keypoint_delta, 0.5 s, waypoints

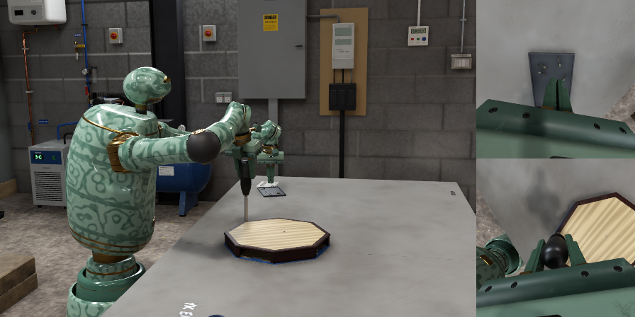R 19 411 1834, 12 97 23, 88 1 -47, 36. L 126 553 2338, -1 100 -2, -100 0 6, 2. Base. Camera 1373, 0 19 98, 100 2 0

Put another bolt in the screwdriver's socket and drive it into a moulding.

R500472505510498499492498508 L501500500503500500494500500 B500500500
